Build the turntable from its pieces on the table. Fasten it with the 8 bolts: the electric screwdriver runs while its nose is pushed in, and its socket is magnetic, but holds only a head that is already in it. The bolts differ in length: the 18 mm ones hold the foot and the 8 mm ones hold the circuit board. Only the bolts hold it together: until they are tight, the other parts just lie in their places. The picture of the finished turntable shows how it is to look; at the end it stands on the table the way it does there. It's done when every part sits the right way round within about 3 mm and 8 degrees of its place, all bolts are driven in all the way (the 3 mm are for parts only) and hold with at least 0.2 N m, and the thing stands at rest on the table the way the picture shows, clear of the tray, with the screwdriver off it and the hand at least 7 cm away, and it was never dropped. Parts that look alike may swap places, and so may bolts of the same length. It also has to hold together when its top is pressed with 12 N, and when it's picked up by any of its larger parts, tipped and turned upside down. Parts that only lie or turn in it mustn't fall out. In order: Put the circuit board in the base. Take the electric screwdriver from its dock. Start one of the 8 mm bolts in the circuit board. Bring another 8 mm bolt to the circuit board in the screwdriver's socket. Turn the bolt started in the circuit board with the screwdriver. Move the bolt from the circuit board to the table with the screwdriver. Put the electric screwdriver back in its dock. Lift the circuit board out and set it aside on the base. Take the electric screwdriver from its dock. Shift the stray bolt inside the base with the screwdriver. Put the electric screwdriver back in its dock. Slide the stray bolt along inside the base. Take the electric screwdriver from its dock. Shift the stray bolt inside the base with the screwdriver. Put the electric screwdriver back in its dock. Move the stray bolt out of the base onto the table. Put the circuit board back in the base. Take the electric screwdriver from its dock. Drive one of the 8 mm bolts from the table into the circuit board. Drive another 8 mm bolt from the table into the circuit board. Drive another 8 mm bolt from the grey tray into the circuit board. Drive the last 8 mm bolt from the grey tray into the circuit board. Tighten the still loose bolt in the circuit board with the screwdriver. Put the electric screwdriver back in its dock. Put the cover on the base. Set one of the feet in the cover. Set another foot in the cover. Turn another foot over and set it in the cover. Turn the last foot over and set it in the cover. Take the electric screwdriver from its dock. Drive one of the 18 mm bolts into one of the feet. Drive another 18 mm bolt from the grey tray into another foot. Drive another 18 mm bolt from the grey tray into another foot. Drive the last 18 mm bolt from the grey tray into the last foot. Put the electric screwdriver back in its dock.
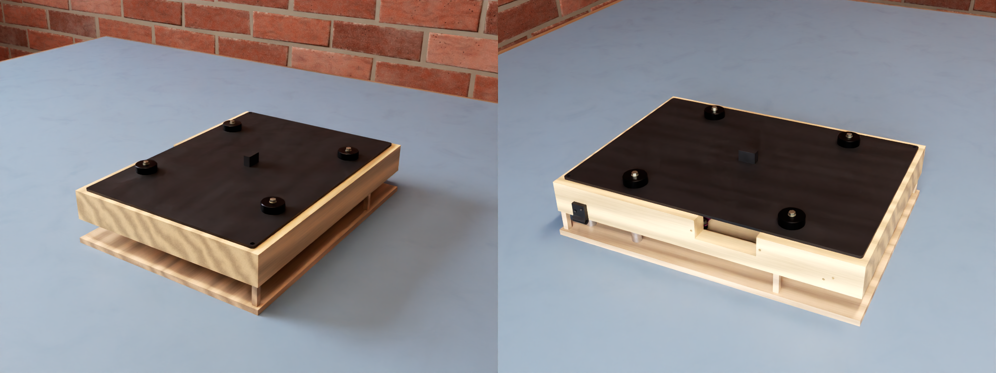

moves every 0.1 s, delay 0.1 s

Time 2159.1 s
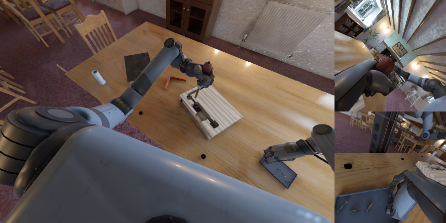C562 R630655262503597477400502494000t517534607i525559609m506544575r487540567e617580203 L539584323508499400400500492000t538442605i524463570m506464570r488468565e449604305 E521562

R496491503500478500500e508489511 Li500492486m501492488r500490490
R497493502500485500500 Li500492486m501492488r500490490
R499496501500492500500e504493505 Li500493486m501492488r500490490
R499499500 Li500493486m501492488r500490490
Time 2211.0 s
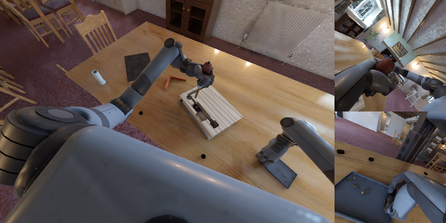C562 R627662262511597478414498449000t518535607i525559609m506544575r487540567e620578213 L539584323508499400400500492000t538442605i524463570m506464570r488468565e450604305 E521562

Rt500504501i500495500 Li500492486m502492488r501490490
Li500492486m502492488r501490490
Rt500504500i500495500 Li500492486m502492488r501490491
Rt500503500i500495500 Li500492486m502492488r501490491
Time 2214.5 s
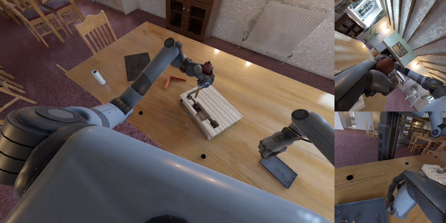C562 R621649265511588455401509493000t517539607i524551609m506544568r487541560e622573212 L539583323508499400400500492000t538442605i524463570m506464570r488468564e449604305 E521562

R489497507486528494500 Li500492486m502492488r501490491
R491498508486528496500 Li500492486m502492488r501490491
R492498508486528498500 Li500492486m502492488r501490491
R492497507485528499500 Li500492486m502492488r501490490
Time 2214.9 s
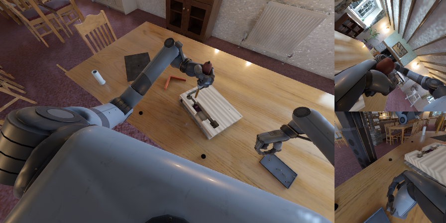C562 R616647269490574433409521537000t517539607i524551609m506544568r487541560e621576215 L539583323508499400400500492000t538442605i524463570m506464570r488468565e449604305 E521562

R492496506485528500500 Li500492486m502492488r501490490
R492496506486528502500 L500499499i500492486m502492488r501490490
R492496505486528504500 L504498496i500492486m502492488r501490491
R491496505486528505500 L509496491i500492486m502492488r501490491
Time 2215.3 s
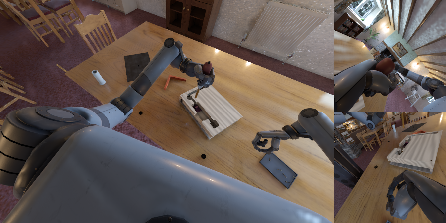C562 R611644271458557429431531565000t517539607i524551609m506544568r487541560e620577215 L540583322508499400400500492000t538442605i524463570m506464570r488468564e450604305 E521562

R492498504487528507500e500498490 L518492482i500492486m502492488r501490491
R493498504488528508500 L526490473i500492486m502492488r501490491
R493497503489529509500 L532488467i500492486m502492488r501490491
R491497503490528511500 L534486464i500492486m502492488r501490491
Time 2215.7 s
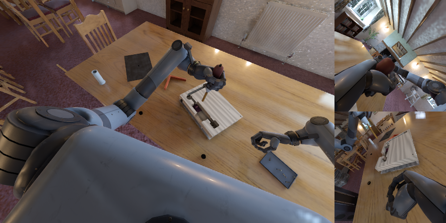C562 R606643274429540442455539581000t517539607i524551609m506544568r487541560e620576211 L548580314507499400400500493000t538442605i524463570m506464570r488468565e453605304 E521562

R491498502491528512500 L534486464i500492486m502492488r501490490e512499499
R491498502492528513500 L534488465501499500500i500492486m502492488r501490490e509494505
R491498503494529514500 L534490466i500492486m502492488r501490490e509492509
R491498503495528514500 L534491468i500492486m502492488r501490491e511490511
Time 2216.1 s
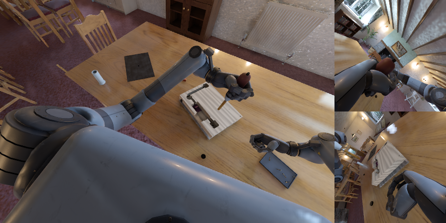C562 R601641277403515479488545588000t517539607i524551609m506544568r487541560e618576198 L566575296507499400400500493000t538442605i524463570m506464570r488468564e460604305 E521562

R490497502497528515500e480510463 L533489467i500492486m502492488r501490491e512486515
R489497501498529515500e468521457 L533487465i500492486m502492488r501490491e513482516
R487498500500529515500e459527456 L534487463i500492486m502492488r501490491e516478519
R486498501502528515500t502503499e451529461 L534488463i500492486m502492488r501490491e521477516
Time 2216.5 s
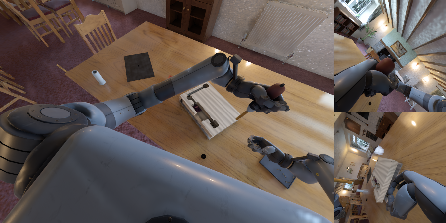C562 R596639280403492522516549586000t517539607i524551608m506544568r487541560e605583181 L581569281507499400400500493000t538442605i524463570m506464570r488468564e467596311 E521562

R486499502503527514500e448527466 L533489468i500492486m502492489r501490491
R488499501503524512500e449522474 L529488473i500492486m502492489r501490491
R490499501503518509500t501502499e456518483 L521490479i500492486m502492489r501490491
R493498501503512506500 L512493485i500492486m502492488r501490491
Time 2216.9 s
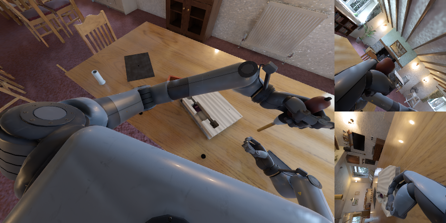C562 R592637282419474553536550579000t518539607i524551609m506544568r487541560e584593169 L593565268507499400400500493000t538442605i524463570m506464570r488468565e478591312 E521562

R496499501502506503500 L506497493i500492486m502492488r501490490
Li500492486m502492488r501490490
Ri500498499 Li500492486m502492489r501490490
Li500492486m502492489r501490491
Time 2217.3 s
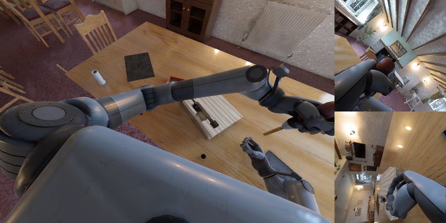C562 R592637282423471557539550578000t518539607i524551609m506544568r487541560e580594168 L595564266508499400400500492000t538442605i524463570m506464570r488468564e479590312 E521562

Li500492486m502492489r501490491
Li500492486m502492488r501490491
Li500492486m502492488r501490491
Li500492486m502492488r501490491
Li500492486m502492488r501490491
Li500492486m502492488r501490490
Li500492486m502492488r501490490
Li500492486m502492488r501490490
Li500492486m502492489r501490491
Li500492486m502492489r501490491
Li500492486m502492489r501490491
Li500492486m502492488r501490491
Li500492486m502492488r501490490
Li500492486m502492488r501490490
Li500492486m502492488r501490490
Li500492486m502492489r501490491
Li500492486m502492489r501490491
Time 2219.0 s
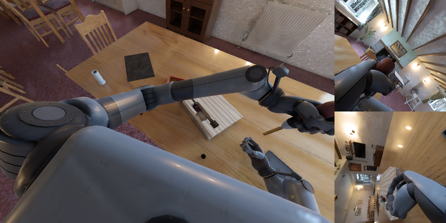C562 R591637282423471557539550578000t518539607i524551609m506544568r487541560e580594168 L595564266508499400400500492000t538442605i524463570m506464570r488468565e479590312 E521562

Li500492486m502492488r501490491
Li500492486m502492488r501490491
Li500492486m502492488r501490491
Li500492486m502492488r501490490
Li500492486m502492488r501490490
R500498500499499500500 L500501500i500492486m502492489r501490490
R500495500499497500500 L500505499i500492486m502492489r501490491
R500490500499494499500 L500510499i500492486m502492489r501490491
R500485500499490498500 L500518501i500492486m502492488r501490491
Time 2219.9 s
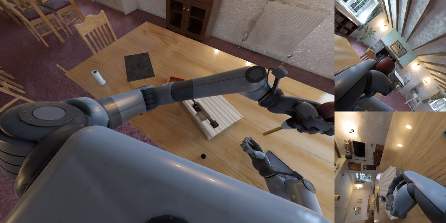C562 R591636282421472555536550578000t518539607i524551609m506544568r487541560e583593168 L595566266508499400400500492000t538442605i524463570m506464570r488468564e479591311 E521562

R501484500499488497500 L500523501i500492486m502492488r501490491
R501487501499490498500 L499525500i500492486m502492488r501490491e496508495
R501491501499494499500 L499522499i500492486m502492488r501490490
L499516499i500492486m502492488r501490490
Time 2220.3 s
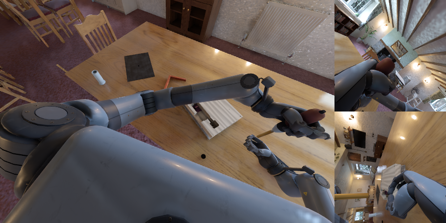C562 R591630282413475543526551582000t518539607i524551609m506544568r487541560e590589170 L595576266508499400400500492000t538442605i524463570m506464570r488468565e478595308 E521562

L499508499i500492486m502492489r501490490
L499502499i500492487m502492489r501490491
Li500492487m502492489r501490491
Li500492486m502492488r501490491
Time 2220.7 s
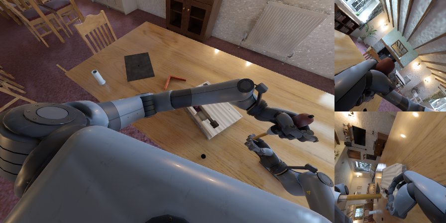C562 R592629282413476542525551582000t518539607i524551609m506544568r487541560e590589170 L595580266508499400400500492000t538442605i524463570m506464570r488468564e477596307 E521562

Li500492486m502492488r501490491
Li500492486m502492488r501490490
Li500492486m502492488r501490490
Li500492486m502492488r501490490
Li500492487m502492489r501490491
Li500492487m502492489r501490491
Li500492486m502492489r501490491
Li500492486m502492488r501490491
Li500492486m502492488r501490491
Li500492486m502492488r501490490
Li500492486m502492488r501490490
Li500492486m502492489r501490490
Li500492486m502492489r501490491
Li500492487m502492489r501490491
Ri500499500 Li500492486m502492488r501490491
Li500492486m502492488r501490491
Li500492486m502492488r501490491
Li500492486m502492488r501490490
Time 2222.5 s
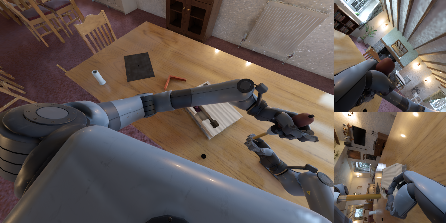C562 R592629282413476542525551582000t518539607i524551609m506544568r487541560e590589170 L595580266508499400400500492000t538442605i524463570m506464570r488468564e477596307 E521562

Li500492486m502492488r501490490
Li500492486m502492488r501490490
Li500492487m502492489r501490491
Li500492487m502492489r501490491
Li500492486m502492489r501490491
Li500492486m502492488r501490491
Li500492486m502492488r501490490
Li500492486m502492488r501490490
Li500492486m502492488r501490490
Li500492486m502492489r501490491
Li500492487m502492489r501490491
Li500492487m502492489r501490491
Rt500503498 Li500492486m502492488r501490491
Li500492486m502492488r501490491
Li500492486m502492488r501490490
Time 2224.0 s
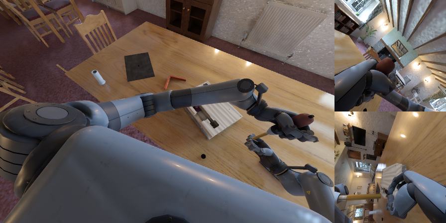C562 R592629282413476542525551582000t517540607i524551609m506544568r487541560e590589170 L595580266508499400400500492000t538442605i524463570m506464570r488468565e477596307 E521562

Ri500498499 Li500492486m502492488r501490490
Li500492486m502492488r501490490
Li500492486m502492489r501490491
R500499500t502504498 Li500492487m502492489r501490491
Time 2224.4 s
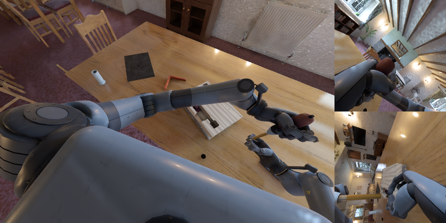C562 R592629282413476542525551582000t517540607i524551609m506544568r487541560e590589170 L595580266508499400400500492000t538442605i524463570m506464570r488468564e477596307 E521562

R500495499501500499500 Li500492487m502492489r501490491
R501492499502501498500 Li500492486m502492488r501490491
R501493499 Li500492486m502492488r501490491
R500493500 Li500492486m502492488r501490490
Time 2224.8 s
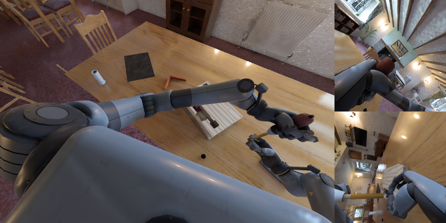C562 R592627282412476542527549583000t517540607i524551609m506544568r487541560e590588169 L595580266508499400400500492000t538442605i524463570m506464570r488468565e478596307 E521562

R500494501 Li500492486m502492488r501490490
R500496502 Li500492486m502492488r501490490
Li500492486m502492489r501490491
R499498501 Li500492486m502492489r501490491
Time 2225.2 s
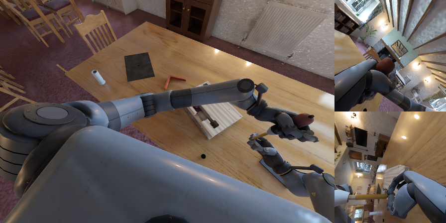C562 R592625282413476542527549583000t517540607i524551609m506544568r487541560e590587169 L595580266508499400400500492000t538442605i524463570m506464570r488468564e477596307 E521562

R498498500 Li500492486m502492489r501490491
R498499500 Li500492486m502492488r501490491
R498499501 Li500492486m502492488r501490491
R498499501500500499500 Li500492486m502492489r501490491
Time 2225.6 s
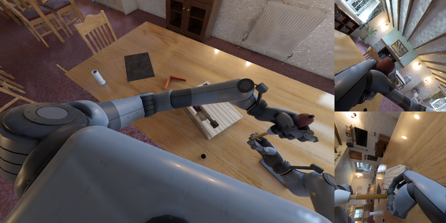C562 R592625282413476542527549583000t517540607i524551609m506544568r487541560e590587168 L595580266508499400400500492000t538442605i524463570m506464570r488468564e477596307 E521562

R499499500498500495500 Li500492486m502492489r501490491
R501498500496500491500 Li500492486m502492489r501490491
R502498500495500489500 Li500492486m502492488r501490491
R502498499495500490500 Li500492486m502492489r501490491
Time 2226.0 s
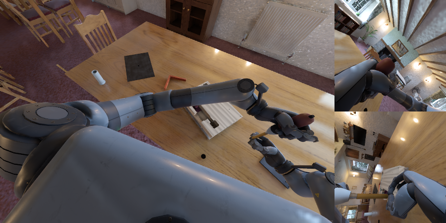C562 R592625282410489543532550580000t517540607i524551609m506544568r487541560e593583167 L595580266508500400400500492000t538442605i524463570m506464570r488468564e477595308 E521562

R502498499496500491500 Li500492486m502492489r501490491
R501498499497500493500e508484497 Li500492486m502492489r501490491
R500498499498500496500 L499500500i500492486m502492488r501490491
R500499500i500497499 Li500492486m502492488r501490491
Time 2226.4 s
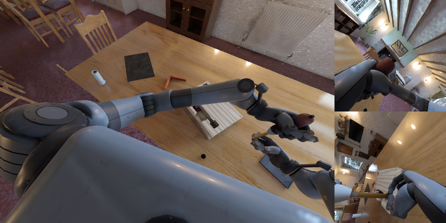C562 R593625282410500543538550578000t517540607i524551609m506544568r487541560e596577165 L595580266508500400400500492000t538442605i524463570m506464570r488468565e477596307 E521562

Li500492487m502492488r501490490
Li500492486m502492488r501490490
R500499500 Li500492486m502492488r501490490
Li500492486m502492489r501490491
Li500492487m502492489r501490491
Li500492487m502492488r501490491
R500500499m500500499 Li500492486m502492488r501490490
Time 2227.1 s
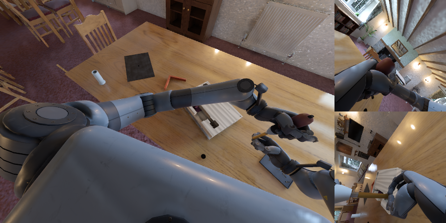C562 R593625282410500543538550578000t517540607i524551609m506544568r487541560e596577165 L595580266508500400400500492000t538442605i524463570m506464570r488468565e477596307 E521562

Rt502502498i500498499 Li500492486m502492488r501490490
Rt501502499 Li500492486m502492488r501490490
R500500500t501501499i500499499m500500501r500500501 Li500492486m502492488r501490490
R499500500m500500502r500500502 Li500492487m502492488r501490490
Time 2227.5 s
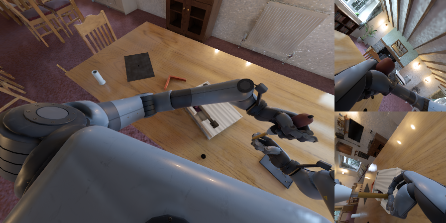C562 R593625282410500543538550578000t517540607i524551609m506544567r487541560e596577166 L595580266508500400400500492000t538442605i524463570m506464570r488468564e477596307 E521562

R499500499t501500500m500500503 Li500492487m502492489r501490491
R499501499i500499500m500500503r500499502 Li500492486m502492489r501490491
R500502499 Li500492486m502492488r501490491
R500503500m500500502r500500502 Li500492486m502492488r501490490
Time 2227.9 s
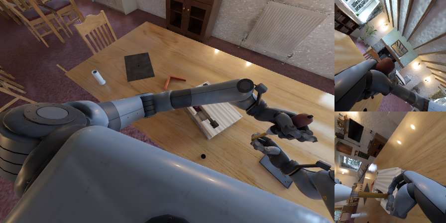C562 R593626282410500543538550578000t518539607i524551609m506544570r487541562e595577165 L595580266508499400400500492000t538442605i524463570m506464570r488468565e477596307 E521562

R500504500m500500502 Li500492486m502492488r501490490
R500506500 Li500492486m502492488r501490490
R500508499t500501500r500500501 Li500492486m502492488r501490490
R501509499 Li500492486m502492489r501490491
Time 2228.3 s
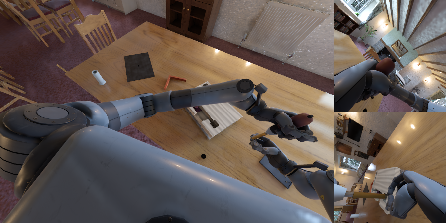C562 R593628282410500543538550578000t518539607i524550609m506544572r487541564e595579166 L595580266508499400400500492000t538442605i524463570m506464570r488468564e477596307 E521562

R502508498 Li500492487m502492489r501490491
R505506497 Li500492487m502492489r501490491
R506503497m500500501 Li500492486m502492488r501490490
Li500492486m502492488r501490490
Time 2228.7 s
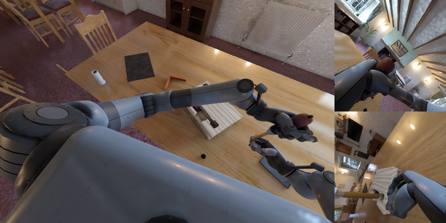C562 R595631281410500543538550578000t518539608i524550609m506544572r487541564e595580167 L595580266508499400400500492000t538442605i524463570m506464570r488468564e477596307 E521562

Li500492486m502492488r501490490
Li500492486m502492489r501490491
Li500492486m502492489r501490491
Li500492486m502492489r501490491
Li500492486m502492488r501490491
Li500492486m502492488r501490490
Li500492486m502492488r501490490
Li500492486m502492488r501490490
Li500492487m502492489r501490491
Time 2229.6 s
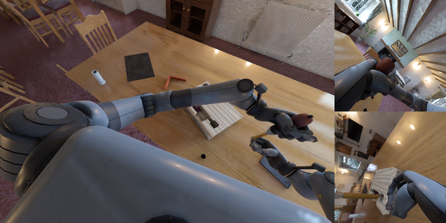C562 R595631281410500543538550578000t518539608i524550609m506544573r487541564e595580167 L595580266508499400400500492000t538442605i524463570m506464570r488468564e477596307 E521562

Li500492487m502492489r501490491
Li500492486m502492489r501490491
Li500492486m502492488r501490491
Li500492486m502492488r501490490
Li500492486m502492488r501490490
Li500492486m502492488r501490490
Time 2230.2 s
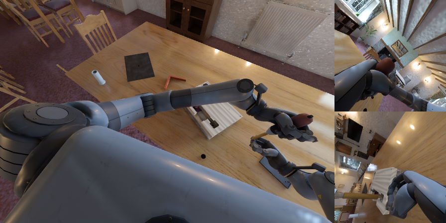C562 R595631281410500543538550578000t518539608i524550609m506544573r487541564e595580167 L595580266508499400400500492000t538442605i524463570m506464570r488468564e477596307 E521562

Li500492486m502492489r501490491
Li500492487m502492489r501490491
Li500492487m502492488r501490491
Li500492486m502492488r501490491
Li500492486m502492488r501490490
Li500492486m502492488r501490490
Li500492486m502492489r501490490
Li500492486m502492489r501490491
Li500492486m502492489r501490491
Li500492486m502492488r501490491
Li500492486m502492488r501490491
Li500492486m502492488r501490491
Li500492486m502492488r501490490
Li500492486m502492488r501490490
Li500492486m502492489r501490490
Li500492487m502492489r501490491
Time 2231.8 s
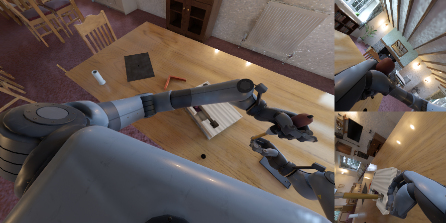C562 R595631281410500543538550578000t518539608i524550609m506544573r487541564e595580167 L595580266508499400400500492000t538442605i524463570m506464570r488468564e477596307 E521562

Li500492487m502492489r501490491
Li500492486m502492488r501490491
Li499492486m502492488r501490491
Li499492486m502492488r501490490
Li499492486m502492488r501490490
Li499492486m502492488r501490490
Li499492487m502492489r501490491
Li499492487m502492489r501490491
Li499492486m502492489r501490491
Li499492486m502492488r501490491
Li499492486m502492488r501490491
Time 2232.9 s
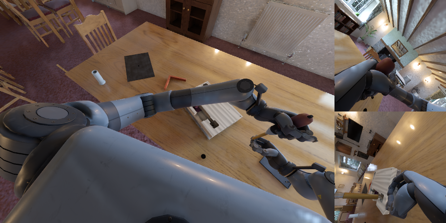C562 R595631281410500543538550578000t518539608i524550609m506544573r487541564e595580167 L595580266508499400400500492000t538442605i524463570m506464570r488468564e477596307 E521562

Li499492486m502492488r501490490
Li499492486m502492488r501490490
Li499492486m502492488r501490490
Li499492486m502492489r501490491
Li499492487m502492489r501490491
Li499492487m502492489r501490491
Li499492486m502492488r501490491
Li499492486m502492488r501490490
Li499492486m502492488r501490490
Li499492486m502492488r501490490
Li499492486m502492489r501490491
Li499492486m502492489r501490491
Li499492486m502492489r501490491
Li499492486m502492488r501490491
Li499492486m502492488r501490491
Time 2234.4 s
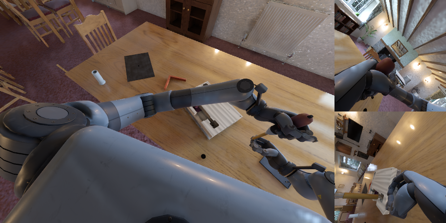C562 R595631281410500543538550578000t518539608i524550609m506544573r487541564e595580167 L595580266508499400400500492000t538442605i524463570m506464570r488468564e477596307 E521562

Li499492486m502492488r501490490
Li499492486m502492488r501490490
Li499492487m502492489r501490490
Li499492487m502492489r501490491
Li499492486m502492489r501490491
Li499492486m502492488r501490491
Li499492486m502492488r501490491
Li499492486m502492488r501490490
Li499492486m502492488r501490490
Li499492486m502492488r501490490
Li499492487m502492489r501490491
Li499492487m502492489r501490491
Li499492486m502492489r501490491
L498499501i499492486m502492488r501490491
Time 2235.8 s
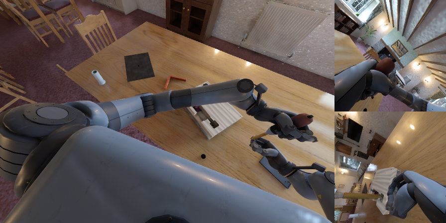C562 R595631281410500543538550578000t518539608i524550609m506544573r487541564e595580167 L595580266508499400400500492000t538442605i524463570m506464570r488468564e477596307 E521562

L495500505i499492486m502492488r501490491
L489501513i499492486m502492488r501490490
L480503523i499492486m502492488r501490490
L474504530i499492486m502492489r501490490
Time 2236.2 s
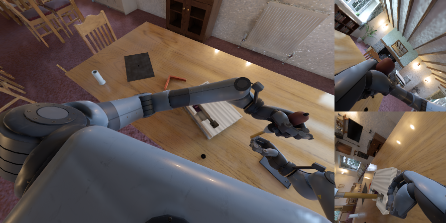C562 R595631281410500543538550578000t518539608i524550609m506544573r487541564e594580167 L591581270508499400400500492000t538442605i524463570m506464570r488468564e473597308 E521562

L471504535i499492487m502492489r501490491
L471504537i499492487m502492489r501490491e477500508
L470505538i499492486m502492488r501490491
L470505537i499492486m502492488r501490491
